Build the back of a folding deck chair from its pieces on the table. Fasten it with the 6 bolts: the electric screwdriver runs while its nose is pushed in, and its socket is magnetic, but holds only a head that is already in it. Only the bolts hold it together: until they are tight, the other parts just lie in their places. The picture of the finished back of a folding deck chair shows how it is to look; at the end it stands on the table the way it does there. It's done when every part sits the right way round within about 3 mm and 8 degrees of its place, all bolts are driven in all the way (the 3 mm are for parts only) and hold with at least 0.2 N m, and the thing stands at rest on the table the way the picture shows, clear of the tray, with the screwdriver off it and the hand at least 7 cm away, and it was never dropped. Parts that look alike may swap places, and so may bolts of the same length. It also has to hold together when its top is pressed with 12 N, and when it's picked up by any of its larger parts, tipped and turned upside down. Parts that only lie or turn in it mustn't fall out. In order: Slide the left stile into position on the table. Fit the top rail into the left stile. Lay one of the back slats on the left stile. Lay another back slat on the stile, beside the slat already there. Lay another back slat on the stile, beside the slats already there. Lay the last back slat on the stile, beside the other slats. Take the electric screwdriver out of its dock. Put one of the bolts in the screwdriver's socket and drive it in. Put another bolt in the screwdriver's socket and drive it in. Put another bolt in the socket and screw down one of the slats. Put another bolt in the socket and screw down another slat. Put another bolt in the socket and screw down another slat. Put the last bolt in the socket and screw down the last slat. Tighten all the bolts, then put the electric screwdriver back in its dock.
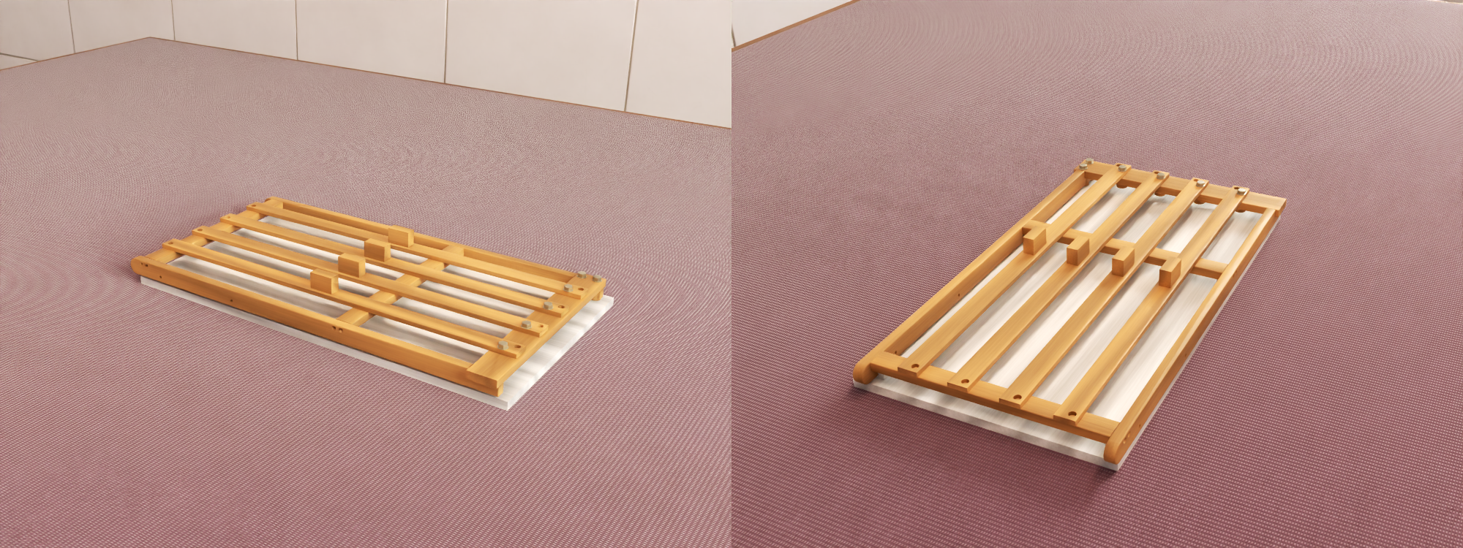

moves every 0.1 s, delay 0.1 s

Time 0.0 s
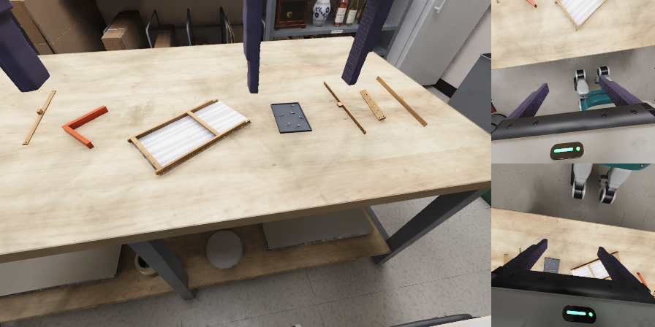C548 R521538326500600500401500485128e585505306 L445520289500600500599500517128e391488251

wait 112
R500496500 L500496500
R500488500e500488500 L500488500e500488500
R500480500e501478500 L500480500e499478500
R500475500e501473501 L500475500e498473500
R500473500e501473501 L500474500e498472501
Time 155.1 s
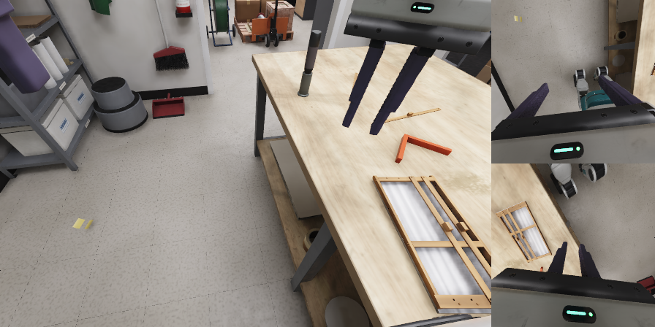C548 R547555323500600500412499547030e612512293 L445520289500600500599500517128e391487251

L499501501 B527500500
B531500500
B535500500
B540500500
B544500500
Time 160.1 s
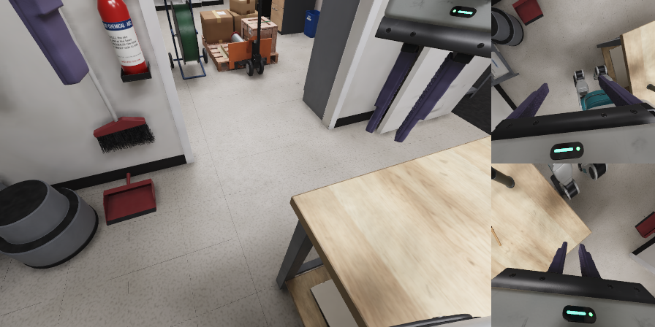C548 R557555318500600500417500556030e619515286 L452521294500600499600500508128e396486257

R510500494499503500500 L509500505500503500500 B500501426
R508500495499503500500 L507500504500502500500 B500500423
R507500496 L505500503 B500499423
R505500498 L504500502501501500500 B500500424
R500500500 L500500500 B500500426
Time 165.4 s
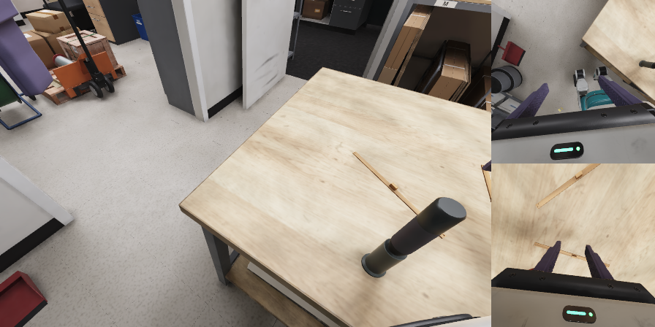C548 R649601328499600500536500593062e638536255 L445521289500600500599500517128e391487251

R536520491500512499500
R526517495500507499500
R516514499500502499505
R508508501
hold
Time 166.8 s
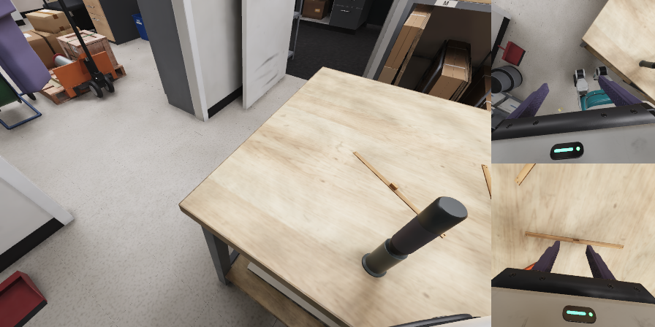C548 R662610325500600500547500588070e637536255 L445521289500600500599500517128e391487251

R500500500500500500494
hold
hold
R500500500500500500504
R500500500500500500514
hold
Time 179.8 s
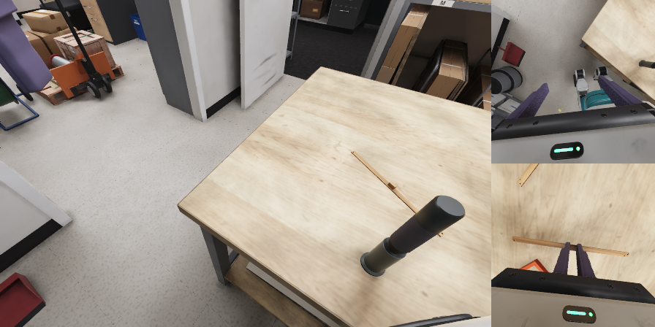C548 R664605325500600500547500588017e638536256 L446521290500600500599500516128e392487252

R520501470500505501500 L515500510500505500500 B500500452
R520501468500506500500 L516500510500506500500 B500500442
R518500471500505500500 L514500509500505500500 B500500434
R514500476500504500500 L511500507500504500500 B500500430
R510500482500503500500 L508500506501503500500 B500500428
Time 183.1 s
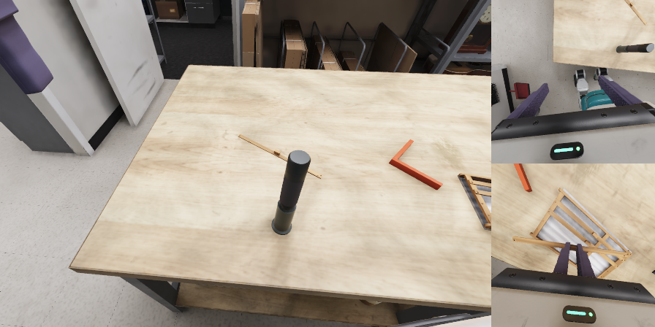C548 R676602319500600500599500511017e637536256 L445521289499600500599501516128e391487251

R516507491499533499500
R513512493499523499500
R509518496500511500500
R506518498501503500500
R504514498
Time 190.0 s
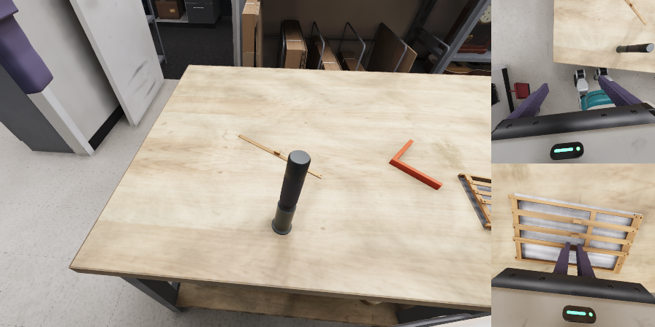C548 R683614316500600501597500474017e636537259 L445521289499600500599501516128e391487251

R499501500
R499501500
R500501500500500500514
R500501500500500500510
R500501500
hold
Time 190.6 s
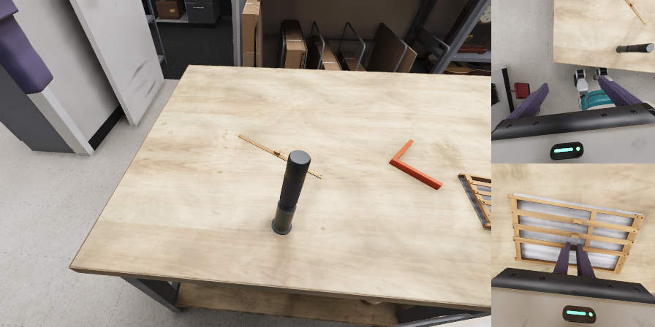C548 R682615316500600500597500474017e637537259 L445521289499600500599501516128e391487251

hold
hold
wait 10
R500497500500500500505
R500492500
R500488499500500500503
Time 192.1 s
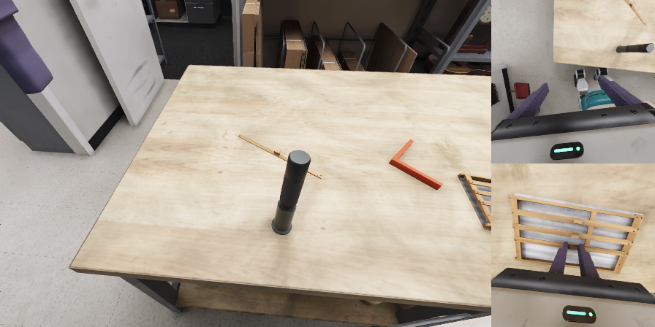C548 R682613316500600500597500474032e637537259 L445521289499600500599501516128e391487251

R500486500
R500489500
R500494500
hold
hold
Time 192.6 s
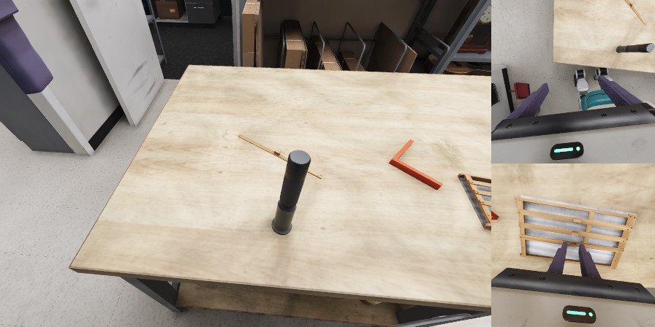C548 R682609316500600501597500474030e637537258 L445521289499600500599501516128e391487251

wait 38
R499500500500499500504
R494500502500497500500
R487500505500493500503
R474499509500486500500
R463499513500481500500
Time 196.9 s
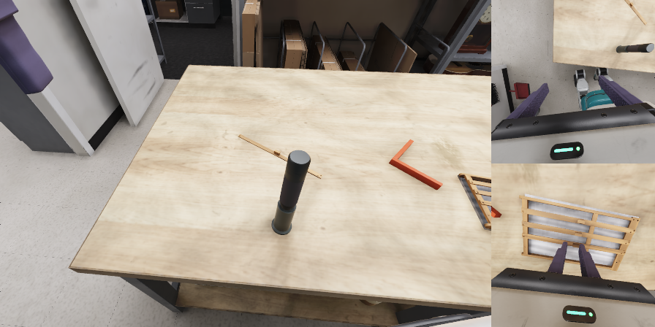C548 R678609318500600500598500482034e637536255 L445521289499600500599501516128e391487251

R457499515500478500500
R455499516500477500505
R453499516500476501500
R453499516500476501507
R454498516500476501500
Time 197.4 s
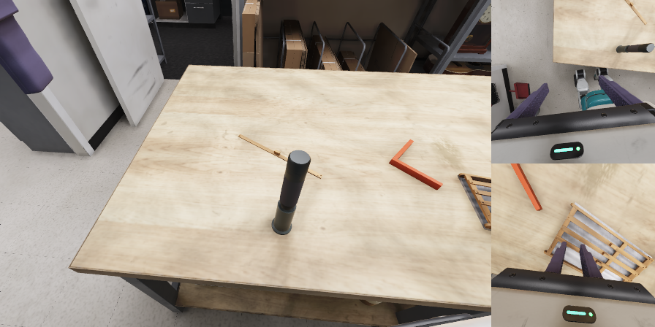C548 R654608326501600501597499525040e638536254 L445521289499600500599501516128e391487251

R454498516500476501500
R454499516500476501500
R454499516500477500505
R454499516500477500500
R454499516500476501500e493498521
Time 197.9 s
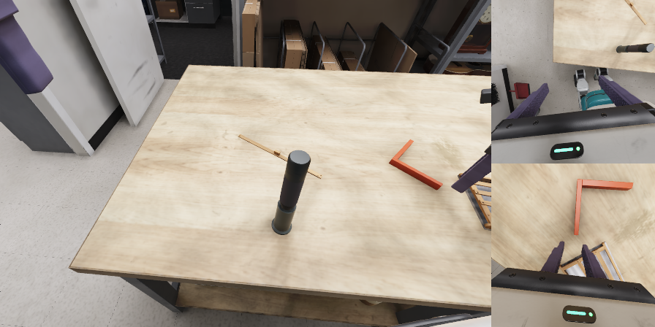C548 R632608334501600501579499562045e636537260 L445521289499600500599501516128e391487251

R454499515500476501500 Le500500500
R454499515500476500504e490498525
R455499515500477500500 Le501502500
R455498516500477501500e487496527
R455499516499476500500 Le502503500
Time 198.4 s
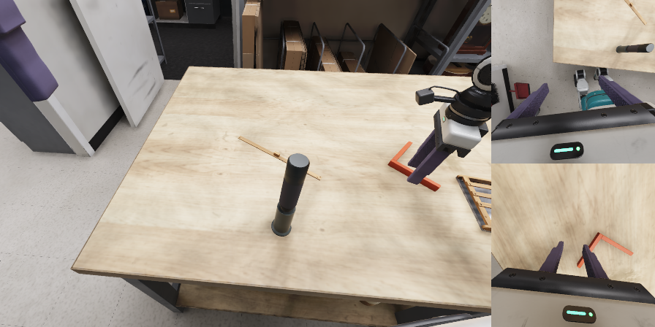C548 R604608344500600501540499592049e630538276 L445522289499600500599501516128e390487251

R454497517500476500505e482495529
R454500515500476500500 Le501503500
R454497516501477501500e479495528
R455499515500477501500 Le502504500
R455497516500476501504e474496528
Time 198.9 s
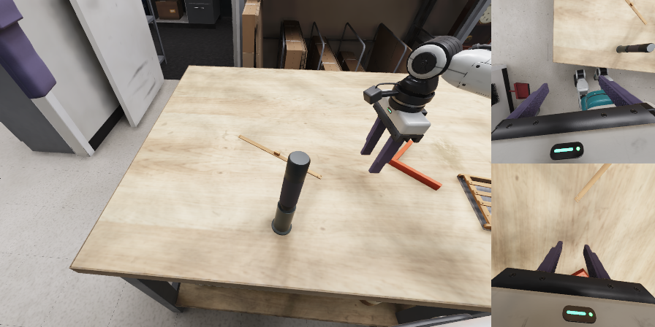C548 R579607353500600500495500600054e618537292 L445522289499600500599501516128e391488251

R455500515500476500500
R454498517501476500500
R454500516500476500500
R454499516500477500505
R454499516501477500500e463498521
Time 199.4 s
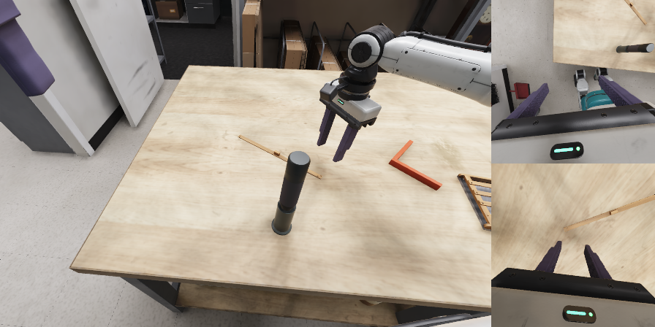C548 R556606361500600499455500589058e604537304 L445521289499600500599501516128e391488251

R455500516501477501500
R457502515501479501500
R461505514501482500500
R472509510501489500500
R483512506500496500504
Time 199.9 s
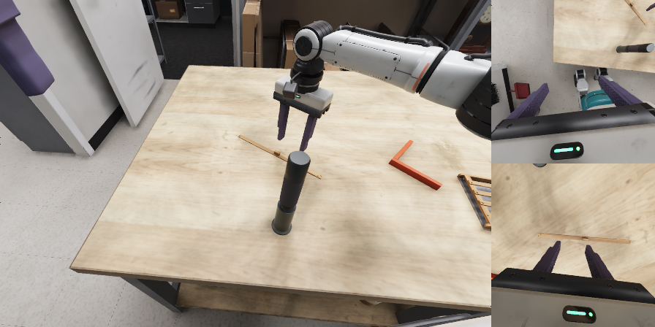C548 R531607370500600500422500562063e580538314 L445521289499600500599501516128e391487251

R493508503
R498503501
hold
hold
hold
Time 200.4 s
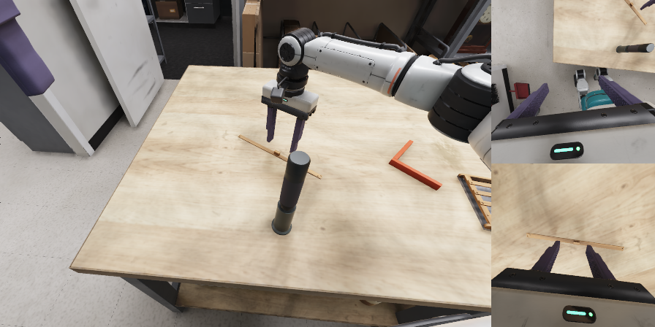C548 R528610371500600500421500561067e577539315 L445521289499600500599501516128e391487251

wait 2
R500499500500500500503
hold
R500500500
hold
R500500500500500500494
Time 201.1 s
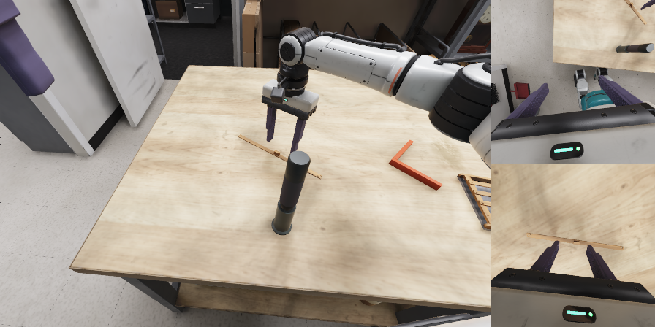C548 R528610371500600500421500561070e577539315 L445521289499600500599501516128e391488251

hold
R500500500
R500500500500500500504
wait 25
R500500500500500500492
R500503501
R499507501500500500470
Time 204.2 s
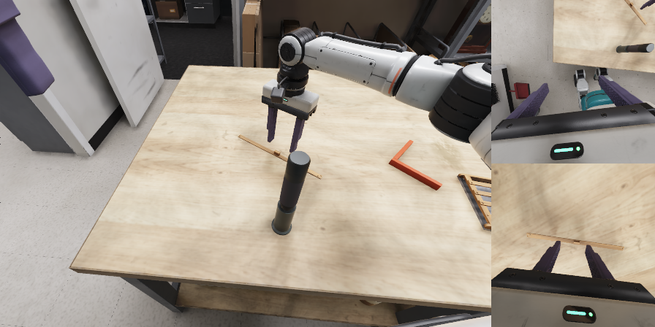C548 R528610371500600500421500561064e577539315 L445521289499600500599501516128e391488251

R496514502
R494520504501500500480
R495520503
R498515501e496504500
R500510501 Le501501500
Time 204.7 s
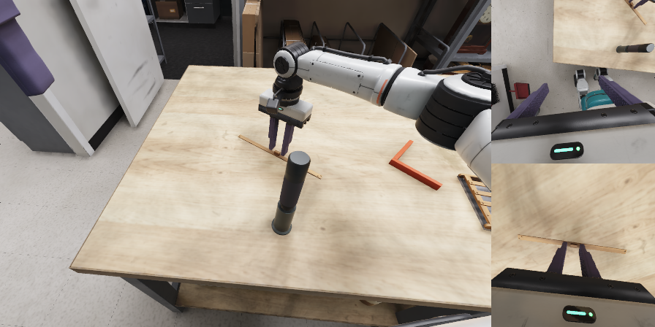C548 R526619372500600500421500561031e574543315 L445521289499600500599501516128e391487251

R500506501e499502500
R499504500
hold
hold
R500500500500500500469
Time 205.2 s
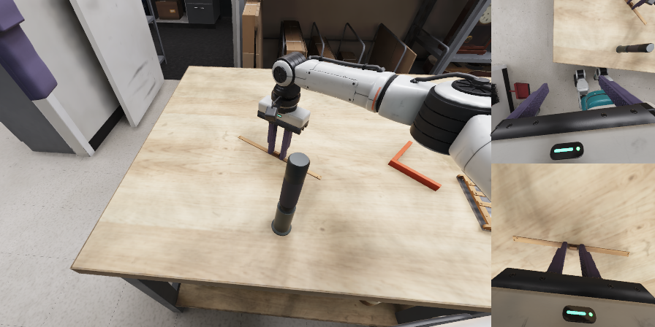C548 R526622373500600500421500561031e573545315 L445522289499600500599501516128e390488251

hold
hold
hold
hold
hold
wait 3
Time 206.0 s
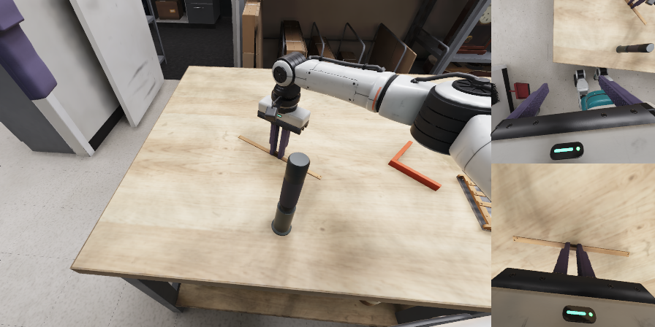C548 R526622373500600500421500561017e574545315 L445522289499600500599501516128e390488251

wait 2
R500497500
R500493500
R500485500
R500477500
R501474500
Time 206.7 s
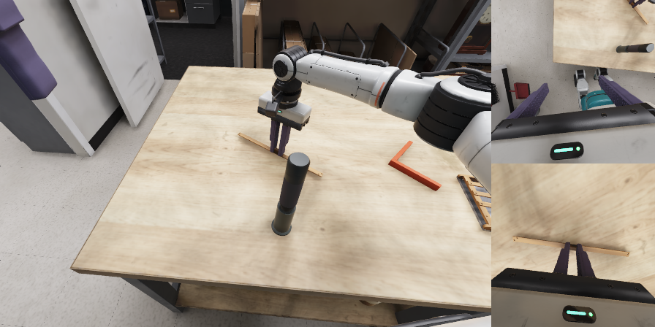C548 R526616373500600501421499561017e574542315 L445522289499600500599501516128e390488251

R501476500
R500482500499500500500
R499488500
R499494500
R500498500
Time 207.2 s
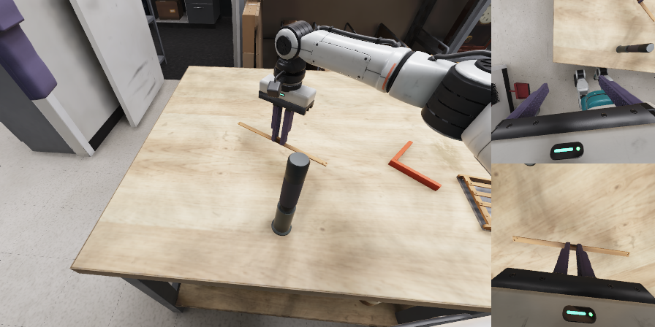C548 R526607373500600500421500561017e574538315 L445522289499600500599501516128e390488251

hold
hold
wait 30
R508494497
R519486492
R531487488500498500500
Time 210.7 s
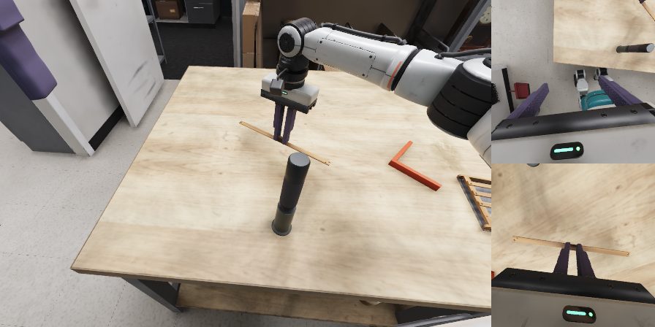C548 R529605372500600500421500561017e576538315 L445522289499600500599501516128e391488251

R540495484500497500500
R545499482499497500500
R546499482499497500500
R545499482499496500500e540497478
R545500481499496500500
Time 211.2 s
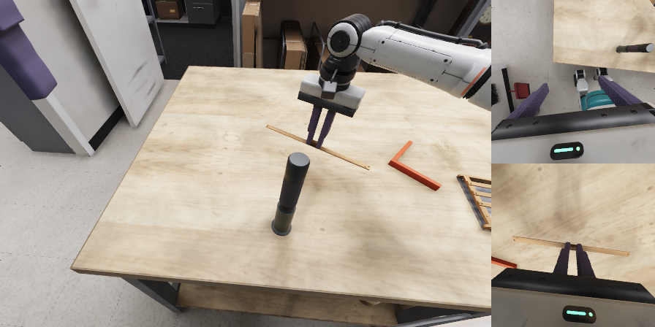C548 R554603362500600501417499556017e603537305 L445522289499600500599501516128e390488251

R545501481499497500500
R545501481499497500500
R545500482499497500500
R546500481499497500500
R546500481500496499500
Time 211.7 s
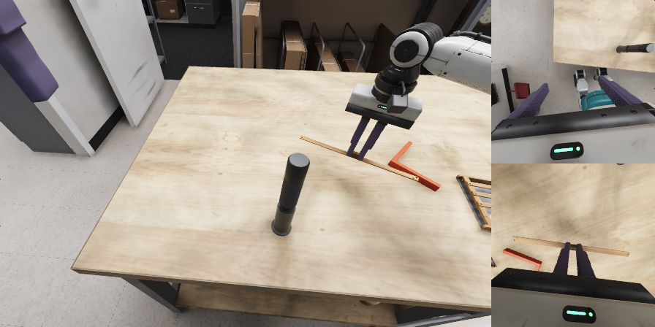C548 R578603351499600500414499551017e621537289 L445522289499600500599501516128e390488251

R545500481500496499500
R545500482499497500500
R545501482499497500500
R546501481500497500500
R546500481500496500500
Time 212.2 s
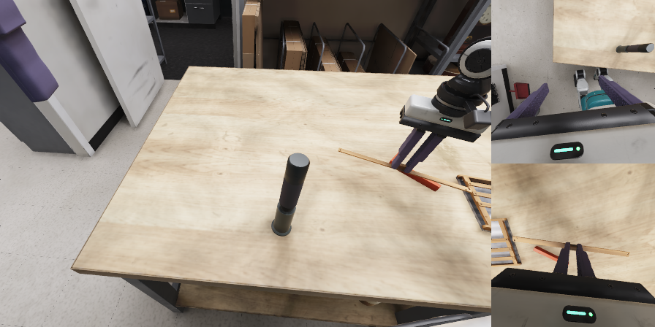C548 R603603341499600500411499545017e632537271 L445522289499600500599501516128e390488251

R545500481500496499500
R545500482499497499500
R545499482499497500500
R545499481500497500500
R545500481500497499500
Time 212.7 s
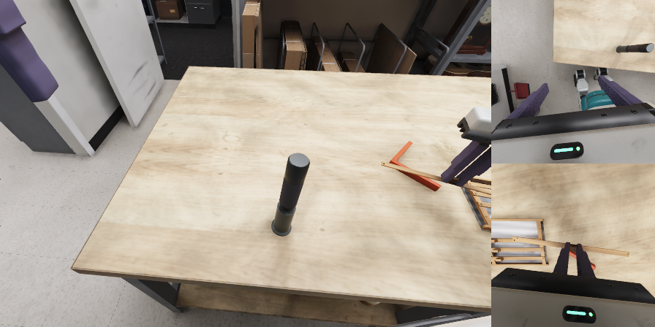C548 R626603331499600499408499539017e636536259 L445522289499600500599501516128e390488251

R545500482500497499500e504501480
R545500482500496500500
R545500482500496500500
R545500481500497499500
R545500481500497499500
